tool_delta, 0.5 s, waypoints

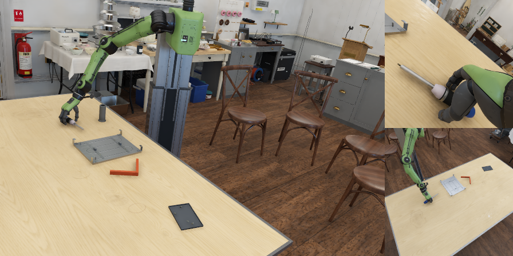R -594 879 1854, 2 100 2, -64 3 -77, 58, tips 15 10 124, 24 83 125, 6 83 125, -10 40 66. Base. Camera 1657, 6 40 91, 99 -15 0

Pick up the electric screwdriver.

R500500500500500500478t501517499i500489500m500490499r500500498 B500500500
